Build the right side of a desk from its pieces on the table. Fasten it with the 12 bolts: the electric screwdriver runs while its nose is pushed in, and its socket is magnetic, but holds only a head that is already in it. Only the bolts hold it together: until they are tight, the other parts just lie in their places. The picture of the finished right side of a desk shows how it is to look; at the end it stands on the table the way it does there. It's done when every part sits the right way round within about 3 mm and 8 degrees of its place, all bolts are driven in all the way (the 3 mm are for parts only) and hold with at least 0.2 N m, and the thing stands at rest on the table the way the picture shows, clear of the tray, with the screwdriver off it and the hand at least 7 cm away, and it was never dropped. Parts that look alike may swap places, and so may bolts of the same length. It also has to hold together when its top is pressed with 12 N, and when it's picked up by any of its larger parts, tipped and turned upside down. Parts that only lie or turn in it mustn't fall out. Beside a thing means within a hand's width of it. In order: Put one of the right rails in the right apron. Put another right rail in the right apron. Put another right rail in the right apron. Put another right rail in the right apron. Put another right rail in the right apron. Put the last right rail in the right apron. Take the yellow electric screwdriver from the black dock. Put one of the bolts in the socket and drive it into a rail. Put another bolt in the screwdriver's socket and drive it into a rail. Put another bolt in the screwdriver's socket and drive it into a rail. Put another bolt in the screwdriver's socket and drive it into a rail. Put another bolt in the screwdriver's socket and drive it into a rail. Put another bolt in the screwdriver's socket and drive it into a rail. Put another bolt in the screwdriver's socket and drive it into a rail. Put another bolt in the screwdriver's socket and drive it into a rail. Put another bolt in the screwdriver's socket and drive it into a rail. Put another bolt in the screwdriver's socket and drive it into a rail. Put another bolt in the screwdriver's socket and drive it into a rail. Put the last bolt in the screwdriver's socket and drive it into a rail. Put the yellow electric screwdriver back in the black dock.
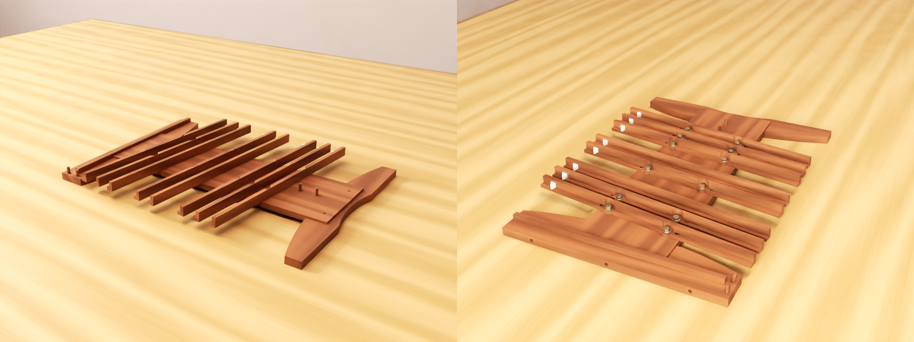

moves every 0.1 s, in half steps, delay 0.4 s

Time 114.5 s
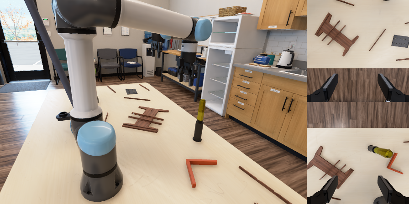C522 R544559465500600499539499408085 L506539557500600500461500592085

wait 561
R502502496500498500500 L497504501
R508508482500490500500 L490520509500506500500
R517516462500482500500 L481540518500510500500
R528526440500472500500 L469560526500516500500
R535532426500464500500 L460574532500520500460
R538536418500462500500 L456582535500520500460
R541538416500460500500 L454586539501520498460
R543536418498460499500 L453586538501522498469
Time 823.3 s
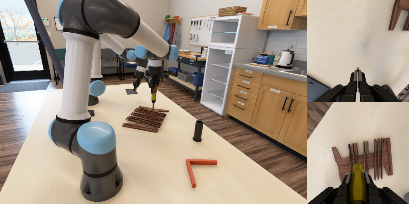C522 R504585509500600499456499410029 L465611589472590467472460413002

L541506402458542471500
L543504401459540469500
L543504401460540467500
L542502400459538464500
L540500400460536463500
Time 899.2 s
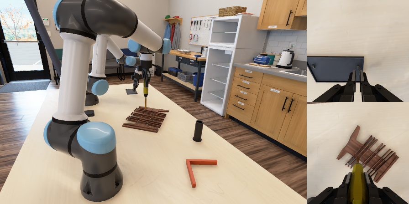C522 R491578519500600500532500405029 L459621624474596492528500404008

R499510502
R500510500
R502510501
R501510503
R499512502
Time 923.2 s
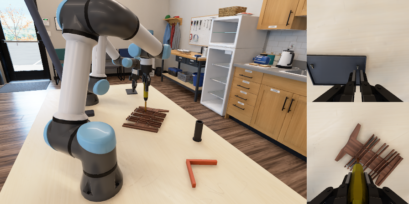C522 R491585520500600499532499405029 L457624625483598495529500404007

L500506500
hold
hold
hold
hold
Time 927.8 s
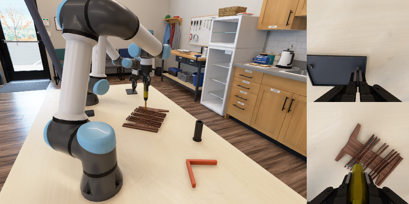C522 R491585520500600499532499405029 L457623625484599495529500404002

L537498405464554497500
L540506404464554493500
L541506402463552490500
L541504402462552488500
L539504401461552485500
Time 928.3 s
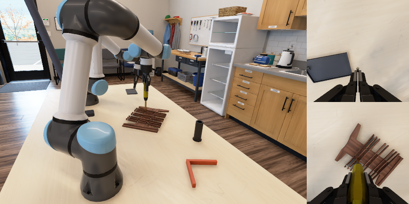C522 R491585520500600499532499405029 L462611612482597486506486401002

L539504401462550483500
L540504400461548480500
L540504400461548479500
L540506400460546476500
L539506401461544474500
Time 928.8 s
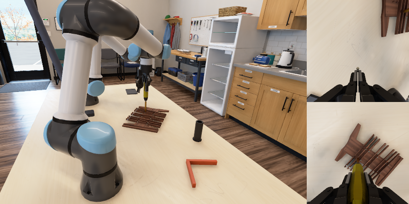C522 R491585520500600499532499405029 L473612586479591464457458420002

L541504402460544472500
L540504404459542469500
L540502404460538467500
L540502404461536465500
L543502403460536463500
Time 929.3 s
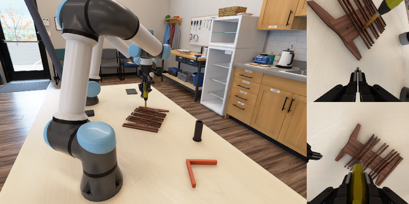C522 R491585520500600499532499405029 L484613559476580445420451465002

L541502407460534463500
L535502415463528464500
L528506427468522468500
L518520449479514478500
L510530472488508488500
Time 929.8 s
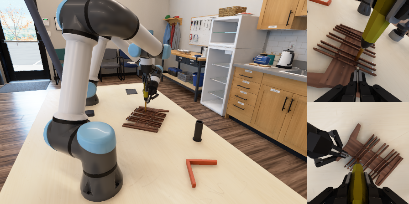C522 R491585520500600499532499405029 L495613533475565428404476512002

L506530487
L502524496
L500516500
L500510500
L501506498501500498500
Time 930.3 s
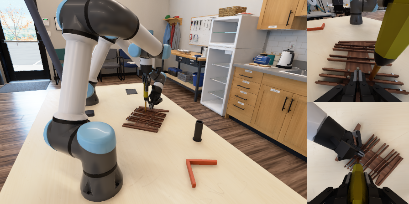C522 R491585520500600499532499405029 L500618518475554420405499530002

L501504498
L500504500
hold
hold
hold
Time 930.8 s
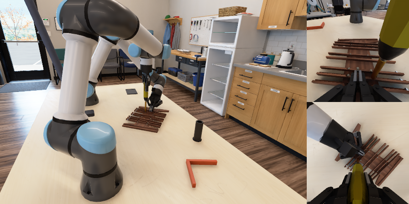C522 R491585520500600499532499405029 L501621518475554420405500530002

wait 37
R500504500
R499492497
R500482496
R498474495
R500456500
R502438510
R506428527 L499494502
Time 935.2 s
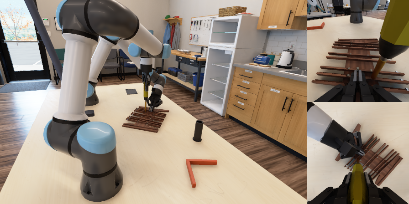C522 R491584520500600499532499405029 L501621518475554420404500530002

R511424551 L498476505
R514432567501500503500 L496470524497500501500
R516444577 L496480555492500503500
R518466578501500503500 L493492580487500505500
R516494573501500503500 L488498591485500504500
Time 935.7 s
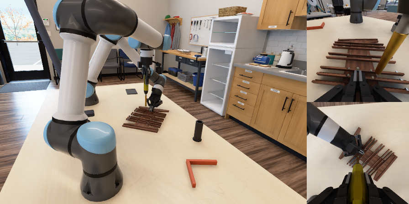C522 R491571522501600500532500405029 L500621518475554420404500530002

R516512564 L487500590485502504500
R513518549 L487500584487502505500
R510516537502498501500 L489500574489502506500
R506510527 L494500559491502505500
R504506515502500501500 L498500545494502504500
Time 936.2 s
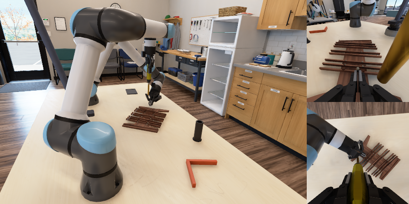C522 R496560541499600500532501405029 L499616534475548416404501528002

L498500530495502502500
R502500501 L498500519
hold
R500498500
hold
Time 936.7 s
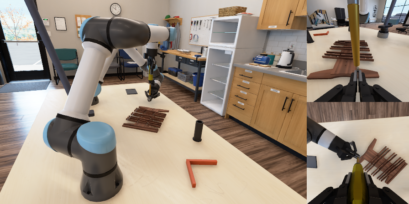C522 R498564551498600501533502406029 L496616552473539412404500529002

hold
hold
hold
hold
hold
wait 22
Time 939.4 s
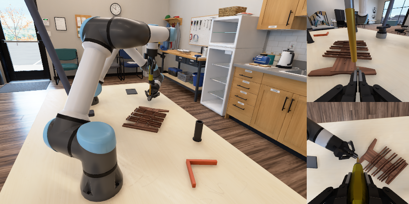C522 R498564551498600501533502406029 L496616554473538411405500530002

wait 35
R500500500500506500500
R496506500499520502500
R492510499499532502500
R492512499498540499500
R494510499498542499500
R496512500497536501500
R498510499499528502500
R500506500500518500500
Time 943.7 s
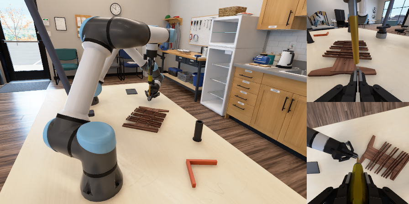C522 R497566551497600501516502401029 L496616554473538411404500530002

R500500500500510500500
hold
R500498500
hold
hold
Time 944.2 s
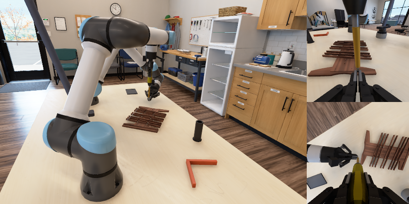C522 R496568551497600501489500401029 L496616554473538411404500530002

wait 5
R500500500
R500502500
R500502500
R502502501
R502502501
R500502500
hold
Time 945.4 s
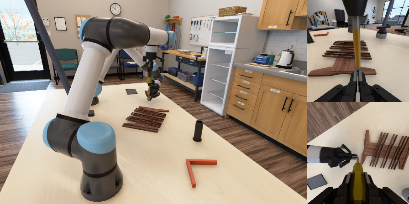C522 R496569551497600501488500401029 L496616554473538411404500530002

R499500502
hold
R500500500
hold
R500500500
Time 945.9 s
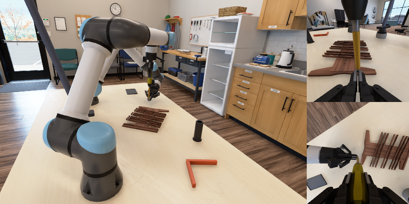C522 R497570551497600501488500401029 L496616554473538411404500530002

R500502500
hold
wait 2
R502500501
R502502501
hold
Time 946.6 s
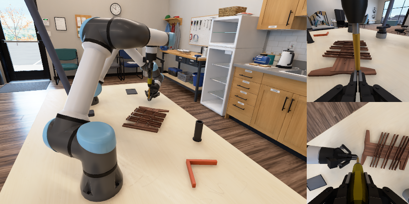C522 R497571551497600500488500401029 L496616554473537411405500530002

R500502500 L500498500
hold
hold
hold
hold
hold
R500500500
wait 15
L500500500498500499514
L500500500498500499508
hold
hold
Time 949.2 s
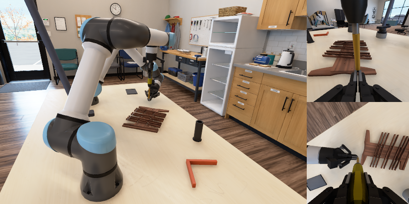C522 R497571551497600500488500401029 L496616554473538412404500530002

hold
R498494495 L503492512
R498490486 L507482529
R495490467501500498500 L505478548506498507500
R492496448499500497500 L497482562515494515500
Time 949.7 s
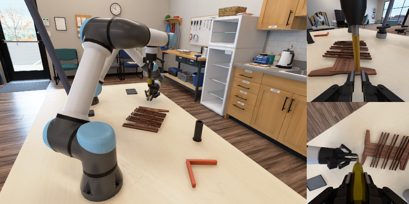C522 R497571551497600501488500401029 L496616554473537411404501530014

R489502432499500497500 L481488573527488527500
R488504423499500497500 L464496582540484539500
R487502425499500497500 L454500589548478545500
R488502433 L453502591550474546494
R491510450496502498500 L455502592551472544500
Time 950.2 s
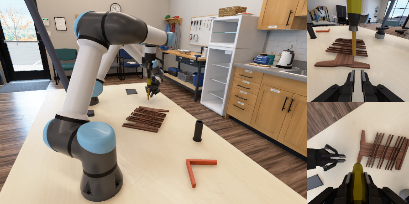C522 R495570542499600501488501401029 L496612566473542413404491526014

R498520471 L455502592552470540500
R499524487498500499500 L454502594552468536500
R500520496 L454502594551464533500
R498510499 L453502597554460532500
L456502594553460530500
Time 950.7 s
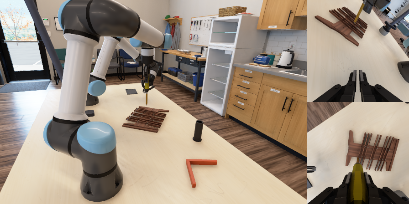C522 R492573525500600500487500401029 L484612591470565430415448489006

L457500593552458525500
L455498592553456523500
L456498590553454519500
L454500589553452514500
L453502591552450512500
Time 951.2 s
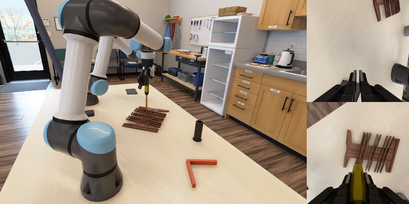C522 R492577524501600499488500401029 L472612616470583454446445436006

L455502592550450506500
L461508579544458504500
L467516560536466503500
L474530534523480502500
L478540515
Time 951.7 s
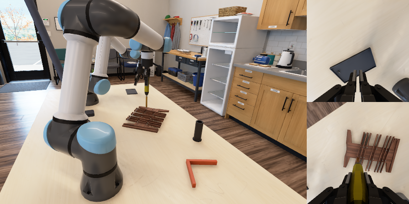C522 R492577524501600499488500401029 L459612642472594482492479403006

L486538502503500499500
L492528499
L496514498
L499506497502500501500
L500500500
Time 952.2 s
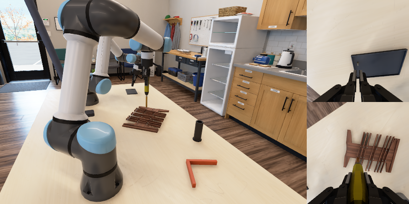C522 R492576524501600499488500401029 L452619653473596496513499401006

hold
hold
hold
hold
hold
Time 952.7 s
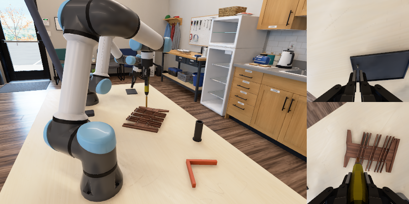C522 R492576524501600499488500401029 L451621652473596497513500401006

hold
hold
hold
hold
hold
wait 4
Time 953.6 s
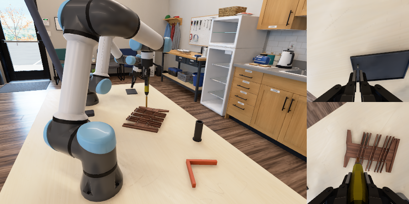C522 R492576524501600499488500401029 L451621652473596497513500401006

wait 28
R500502500
R500508500
R500512500
R500510500
R500506500
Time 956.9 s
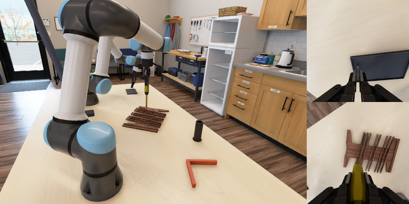C522 R492576524501600499488500401029 L451621652473596497513500401006

R500504500
R500504500
R500506500
R499508502
R499510502
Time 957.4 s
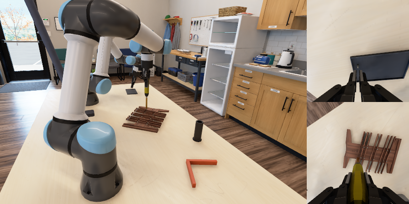C522 R492579524501600499488500401029 L451621652473596497513500401006

R500510500
R500512500
R502510501
R500510500
R500512500
